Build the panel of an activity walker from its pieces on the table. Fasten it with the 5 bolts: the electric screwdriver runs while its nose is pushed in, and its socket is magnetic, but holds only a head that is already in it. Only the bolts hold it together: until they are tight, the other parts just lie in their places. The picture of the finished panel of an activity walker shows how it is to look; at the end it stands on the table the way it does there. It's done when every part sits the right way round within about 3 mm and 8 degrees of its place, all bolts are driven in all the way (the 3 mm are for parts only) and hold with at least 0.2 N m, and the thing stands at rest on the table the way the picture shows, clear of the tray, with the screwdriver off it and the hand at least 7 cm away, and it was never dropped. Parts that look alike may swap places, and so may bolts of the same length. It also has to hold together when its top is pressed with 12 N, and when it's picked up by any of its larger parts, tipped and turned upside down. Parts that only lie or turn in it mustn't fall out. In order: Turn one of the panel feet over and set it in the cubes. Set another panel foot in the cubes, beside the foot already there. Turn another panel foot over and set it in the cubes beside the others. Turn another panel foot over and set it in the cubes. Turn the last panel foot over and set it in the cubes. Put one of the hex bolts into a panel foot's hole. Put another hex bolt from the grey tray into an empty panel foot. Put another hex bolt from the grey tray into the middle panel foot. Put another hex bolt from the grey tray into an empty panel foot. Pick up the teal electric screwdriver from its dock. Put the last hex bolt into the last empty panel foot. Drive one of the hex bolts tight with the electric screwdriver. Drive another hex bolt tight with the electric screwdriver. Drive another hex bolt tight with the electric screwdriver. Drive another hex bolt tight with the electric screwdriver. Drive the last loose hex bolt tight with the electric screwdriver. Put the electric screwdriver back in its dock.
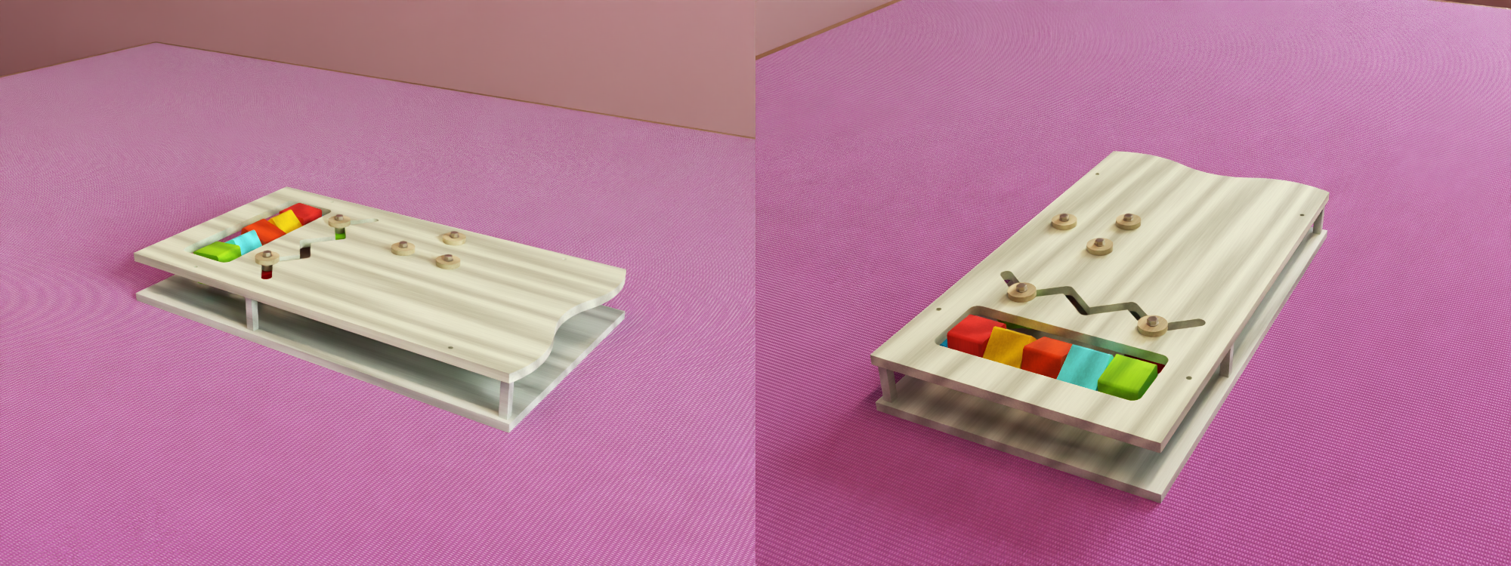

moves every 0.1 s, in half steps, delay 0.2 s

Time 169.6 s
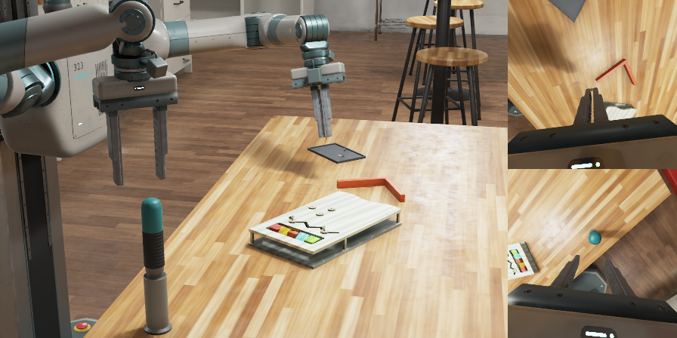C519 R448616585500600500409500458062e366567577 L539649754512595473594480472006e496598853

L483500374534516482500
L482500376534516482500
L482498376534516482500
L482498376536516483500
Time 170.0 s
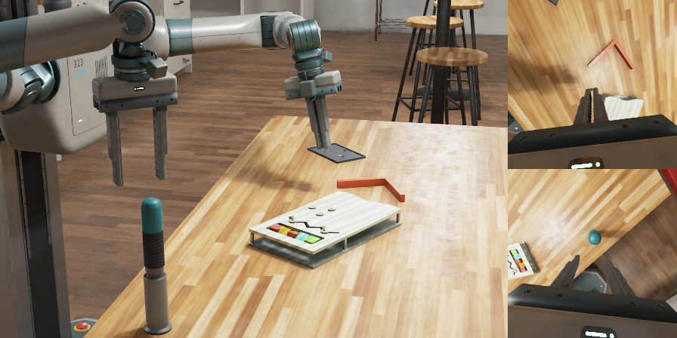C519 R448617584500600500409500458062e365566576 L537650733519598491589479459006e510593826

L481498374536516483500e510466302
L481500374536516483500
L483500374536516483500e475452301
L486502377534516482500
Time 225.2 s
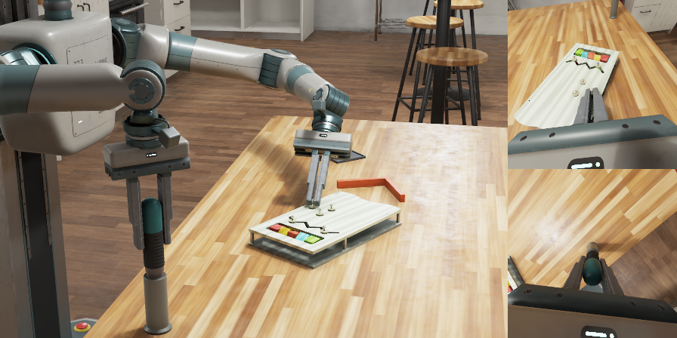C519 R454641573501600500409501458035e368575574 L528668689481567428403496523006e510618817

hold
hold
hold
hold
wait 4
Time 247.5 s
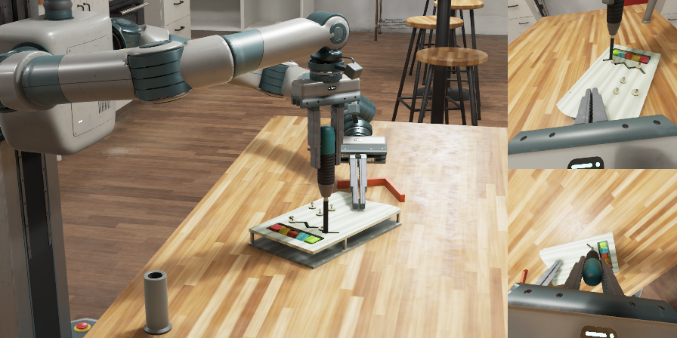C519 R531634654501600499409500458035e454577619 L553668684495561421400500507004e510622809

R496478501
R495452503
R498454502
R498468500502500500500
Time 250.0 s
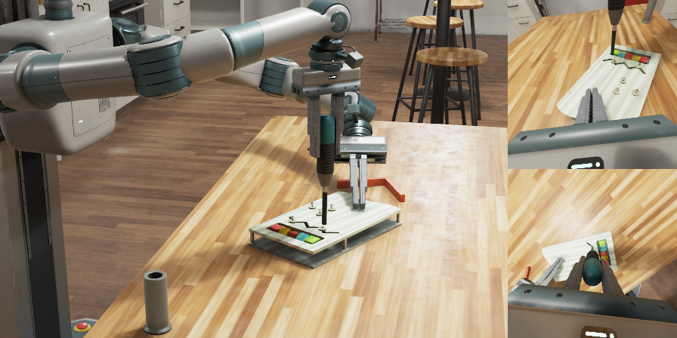C519 R531628654500600500409500458035e454575620 L553668684495561421400500507004e510622809

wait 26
R498500502
R500504502
R500510502
R498514500
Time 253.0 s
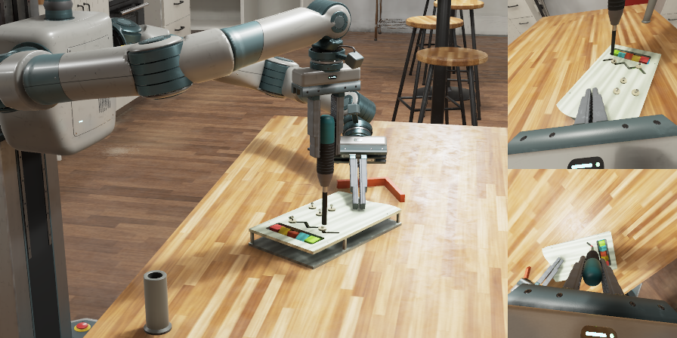C519 R531628654500600500409500458035e454575620 L553668684495561421400500507004e510622809

R498514500
R498514500
R498512500
R498514500
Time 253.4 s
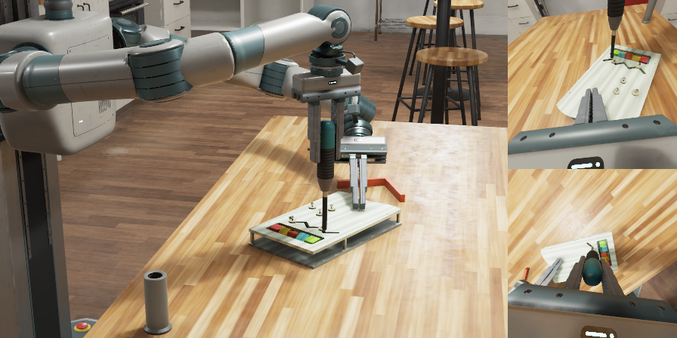C519 R531631654500600500409500458035e454576619 L553668684495561421400500507004e510622809

R498514500
R498514500
R498516500
R498512500
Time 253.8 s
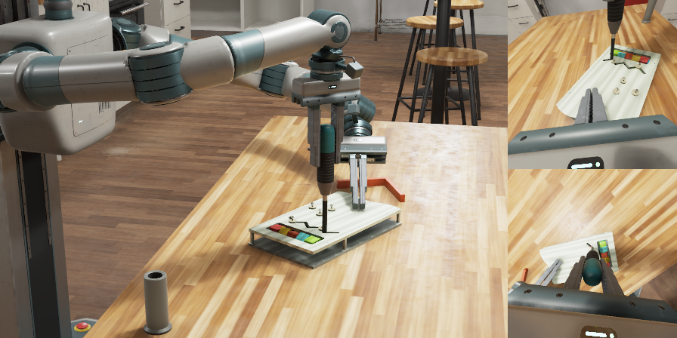C519 R531633654500600500409500458035e454577619 L553668684495561421400500507004e510622809

R498508502
R498508502502500500500
R498510502
hold
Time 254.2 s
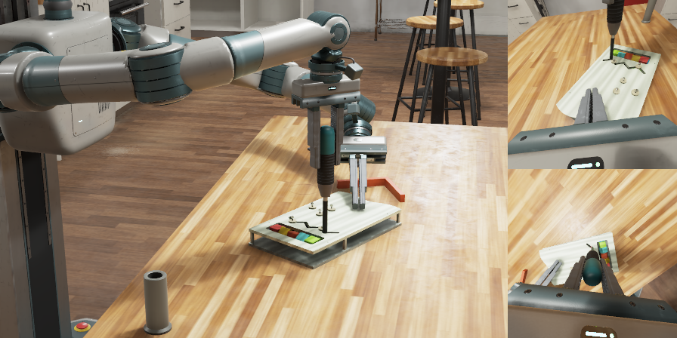C519 R531634654500600499409500458035e454578619 L553668684495561421400500507004e510622809

hold
hold
R497510504
hold
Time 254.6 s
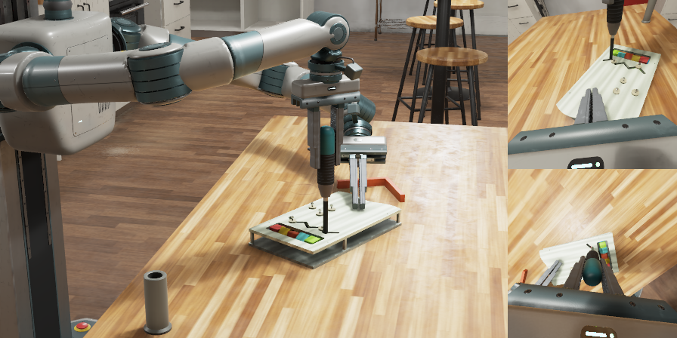C519 R531634654501600499409500458034e454578619 L553668684495561421400500507004e510622809

R496512501
hold
hold
hold
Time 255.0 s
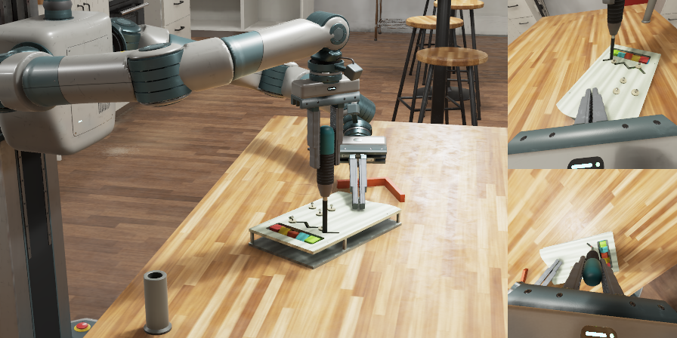C519 R531634655501600500409501458035e454578619 L552668684495561421400500507004e510622809

hold
R499510496
hold
hold
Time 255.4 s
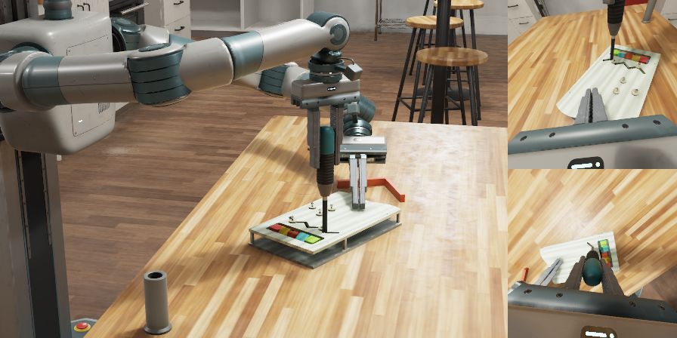C519 R531634655500600501409501458034e454578619 L552668684495561421400500507004e510622809

hold
hold
R498510498e507530504
hold
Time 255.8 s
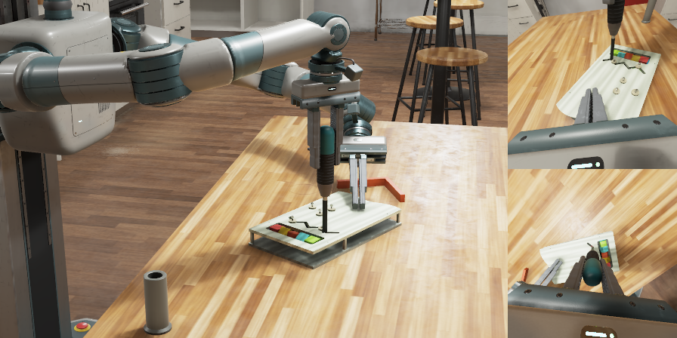C519 R531634655501600501409501458035e454578619 L553668684495561421400500507004e510622809

hold
R498498498
R498476500
R498460500
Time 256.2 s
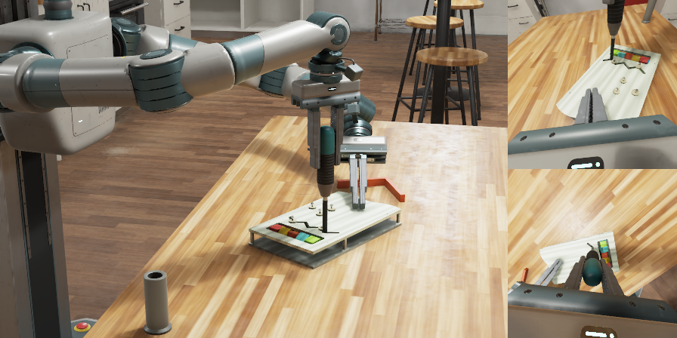C519 R531634654500600501409501458035e455581619 L553668684495561421400500507004e510622809

R498458500
R496462501
hold
hold
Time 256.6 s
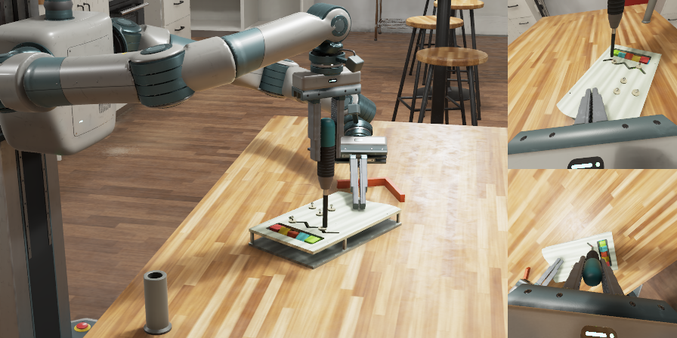C519 R531629654500600500409500458035e455579619 L553668683495561421400500507004e510622809

hold
hold
hold
hold
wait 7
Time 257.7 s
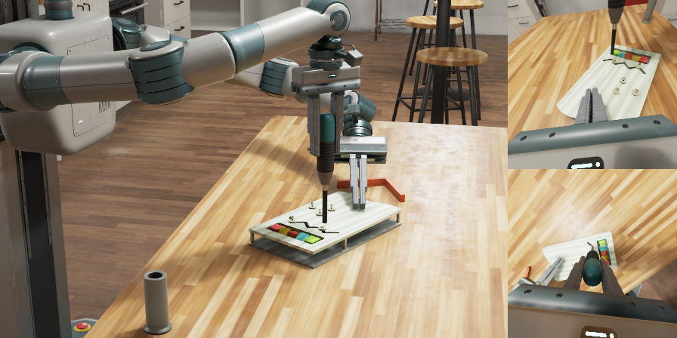C519 R531627654500600500409500458035e455577620 L553668684495561421400500507004e510622809

hold
hold
hold
hold
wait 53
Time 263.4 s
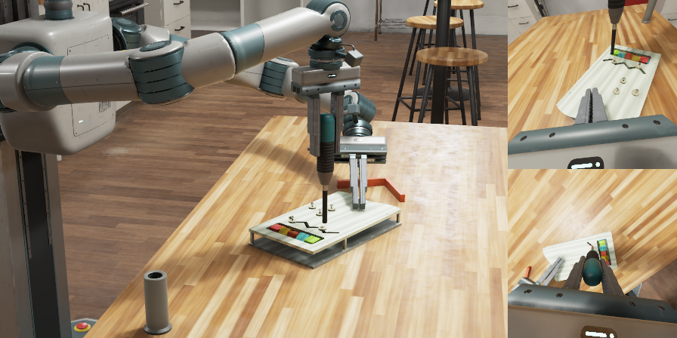C519 R531627654500600500409500458035e455577620 L553668684495561421400500507004e510622809

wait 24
R498490500
R499486504
R498486520
R497490544
R495494573
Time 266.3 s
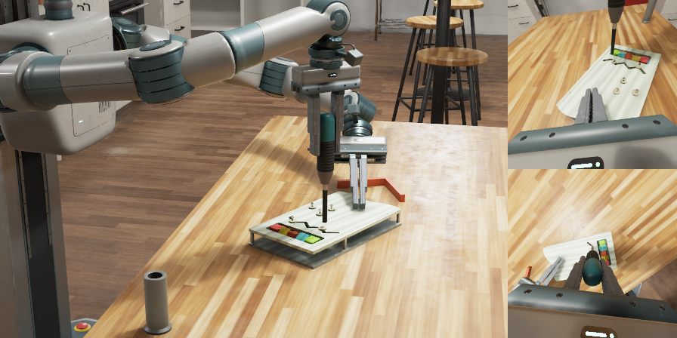C519 R531627654500600500409500458035e455577620 L553668684495561421400500507004e510622809

R495494593
R493496603
R495498597
R495506575
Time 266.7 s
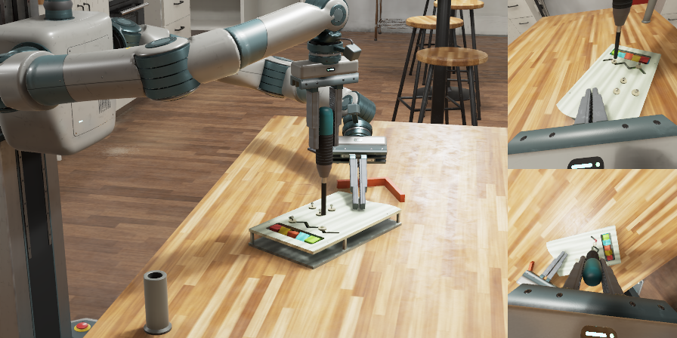C519 R531626664500600500409500458035e458576624 L553668683495561421400500507004e510622809

R496512548
R495512524
R496506509
hold
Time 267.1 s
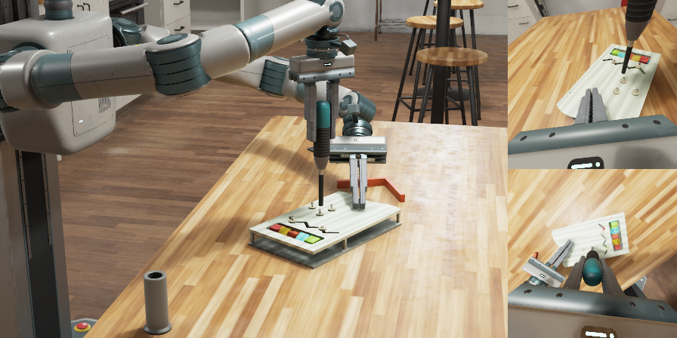C519 R531627678500600500409500458035e461576631 L553668684495561421400500507004e510622809

hold
hold
hold
hold
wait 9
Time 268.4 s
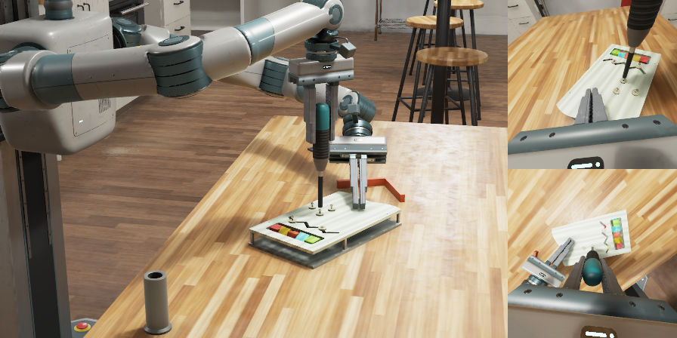C519 R530628679500600500409500458035e462577631 L553668684495561421400500507004e510622809

hold
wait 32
R498500500
R498506498
R498510498
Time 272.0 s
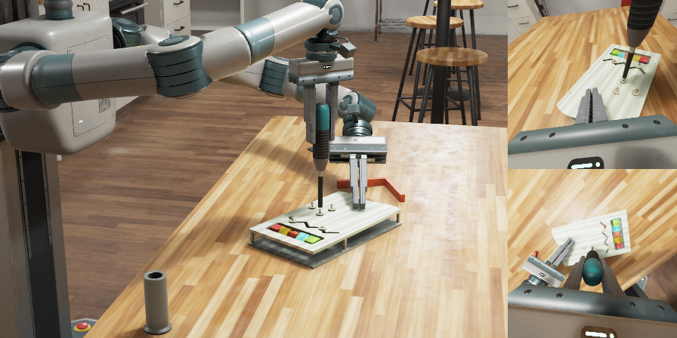C519 R530628679500600500409500458035e462577631 L553668684495561421400500507004e510622809

R498512498
R498514500
R498516500
hold
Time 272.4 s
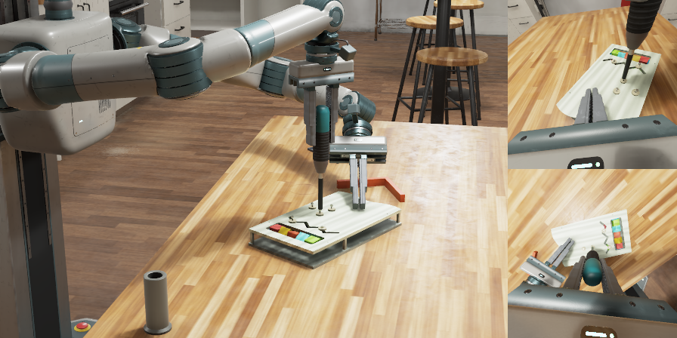C519 R531630679500600500409500458035e462578631 L553668684495561421400500507004e510622809

R498506500500500500500
R498506500
R500508500
hold
